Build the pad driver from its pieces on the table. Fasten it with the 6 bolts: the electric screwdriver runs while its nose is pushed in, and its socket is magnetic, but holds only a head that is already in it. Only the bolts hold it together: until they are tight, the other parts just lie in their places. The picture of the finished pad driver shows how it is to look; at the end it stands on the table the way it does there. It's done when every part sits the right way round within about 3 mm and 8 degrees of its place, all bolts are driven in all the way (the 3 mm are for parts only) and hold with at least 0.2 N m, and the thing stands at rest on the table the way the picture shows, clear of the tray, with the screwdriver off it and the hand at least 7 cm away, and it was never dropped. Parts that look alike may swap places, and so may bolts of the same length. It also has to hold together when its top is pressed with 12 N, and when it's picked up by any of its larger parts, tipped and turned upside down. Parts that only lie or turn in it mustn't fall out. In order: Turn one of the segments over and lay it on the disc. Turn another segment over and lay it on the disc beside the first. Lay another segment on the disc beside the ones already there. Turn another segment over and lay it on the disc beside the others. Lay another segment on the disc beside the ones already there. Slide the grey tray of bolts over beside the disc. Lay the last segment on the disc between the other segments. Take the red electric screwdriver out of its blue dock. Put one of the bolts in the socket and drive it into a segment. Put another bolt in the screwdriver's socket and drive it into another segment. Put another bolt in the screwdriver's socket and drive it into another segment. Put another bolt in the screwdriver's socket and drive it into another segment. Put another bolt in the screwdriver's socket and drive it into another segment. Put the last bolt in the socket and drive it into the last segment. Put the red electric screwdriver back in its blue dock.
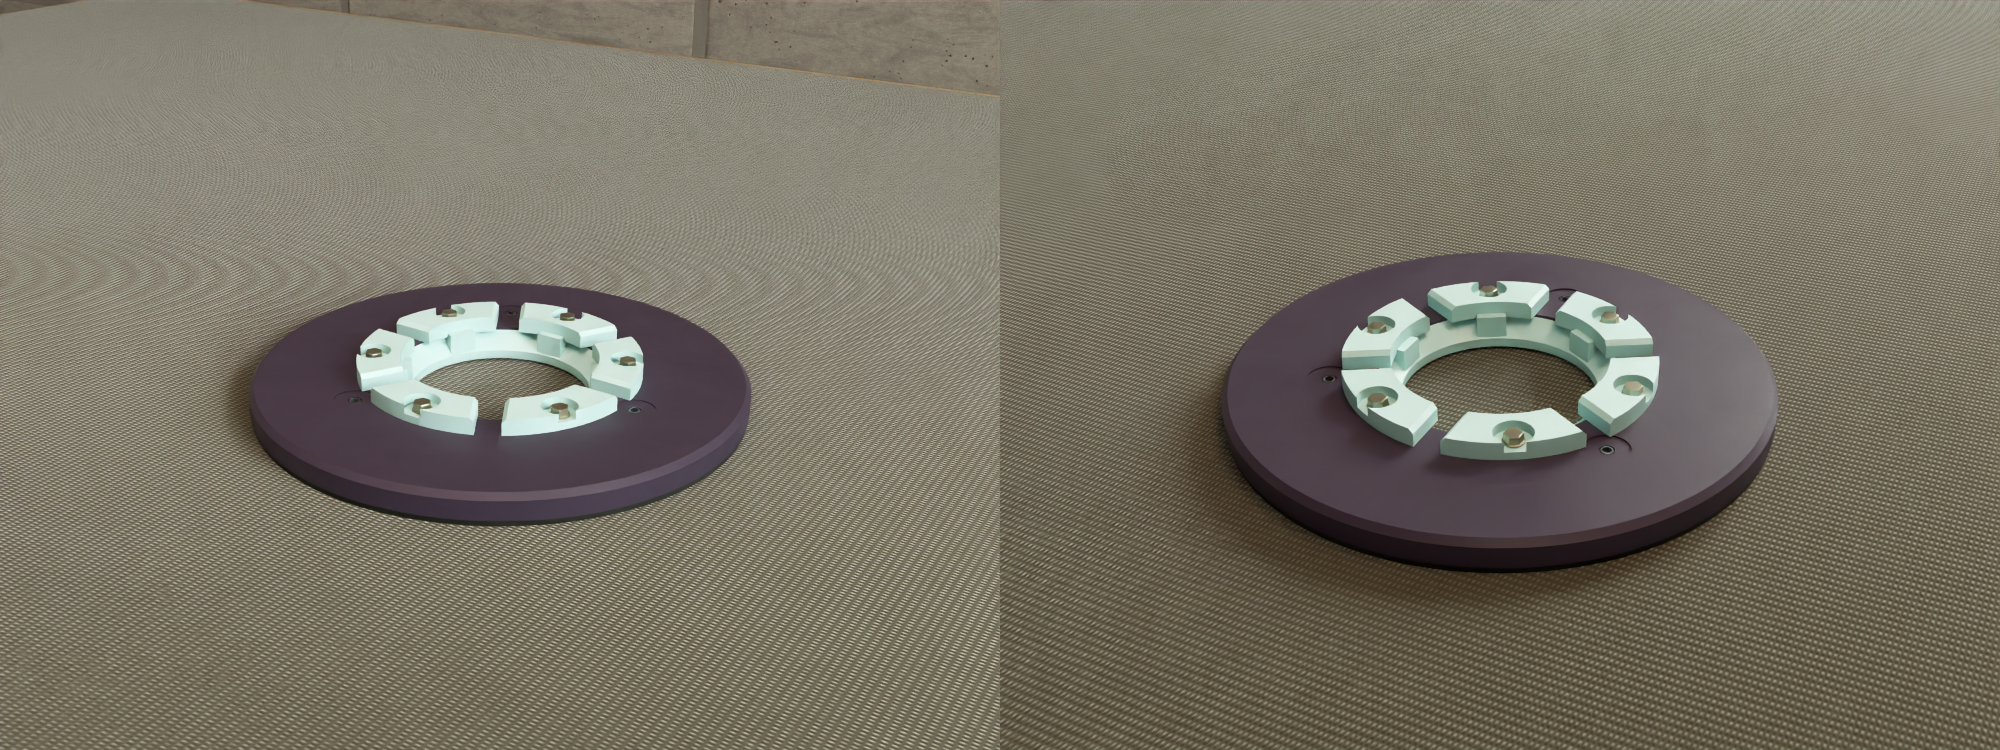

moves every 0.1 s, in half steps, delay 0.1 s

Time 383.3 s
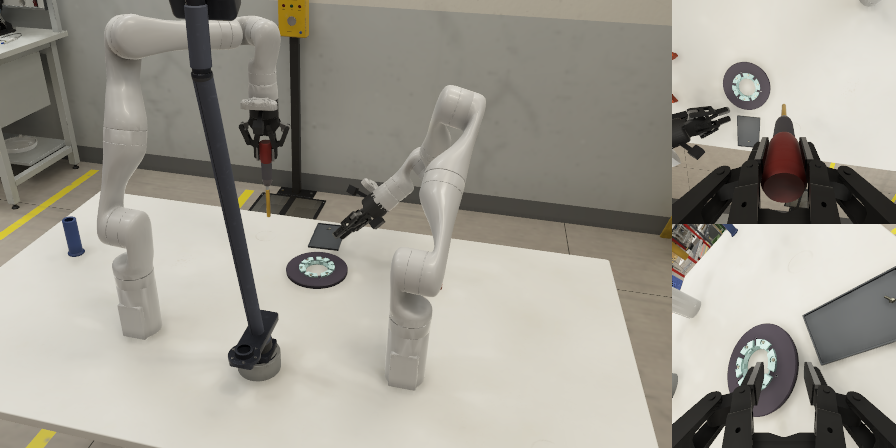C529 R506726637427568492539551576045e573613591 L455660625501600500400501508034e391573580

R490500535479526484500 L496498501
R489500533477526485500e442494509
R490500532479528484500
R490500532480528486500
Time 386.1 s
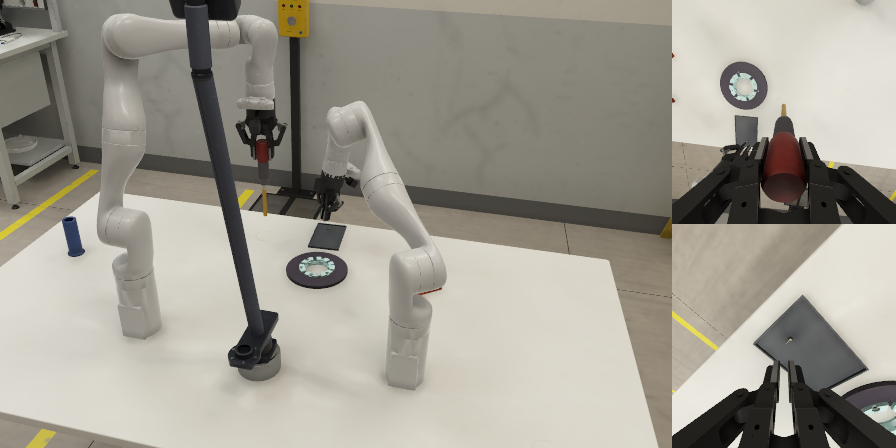C529 R495732672485599499553507415009e510628599 L453660625500600501400500508034e390573579

R501518504498540486500
R501520502498536486500e462528495
R497516500500532487500
R499512498501524492500
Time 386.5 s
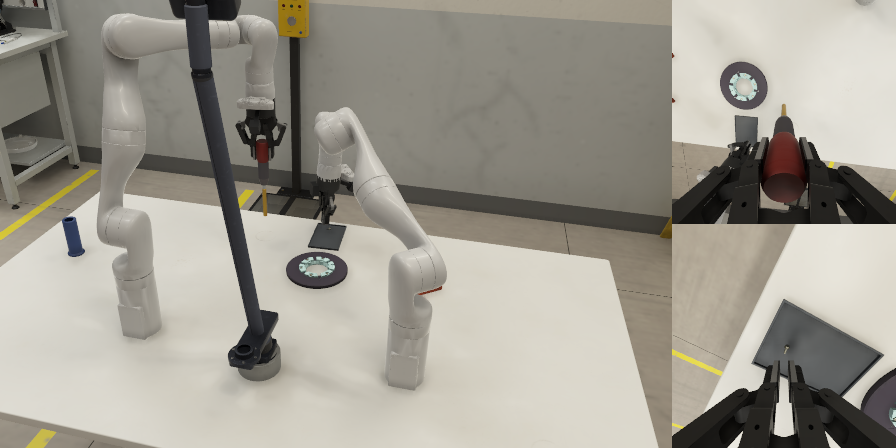C529 R496736673495600500527501404009e503633598 L453660625500600501400500508034e390573579

R500506500500516494500
R502504499500508497500
hold
R500500500500500500500
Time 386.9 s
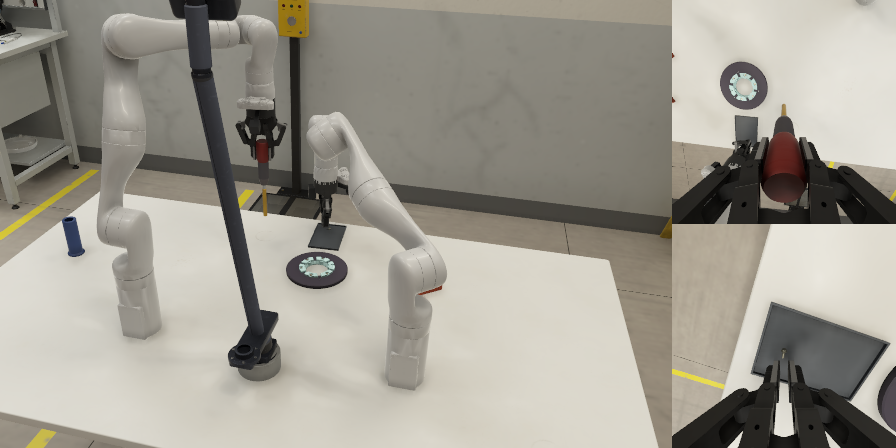C529 R495738673500600501514501401009e499635597 L453660625500600501400500508034e390573579

hold
hold
hold
hold
